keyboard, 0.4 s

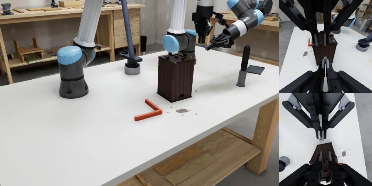R 298 262 1196, 0 100 0, 30 0 -95, 13. L 350 308 1225, -85 46 -26, -30 -1 96, 2. Camera 544, 0 42 91, 100 0 0

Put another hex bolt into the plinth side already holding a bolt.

L> a21 f3 s16 k1 j1 x2
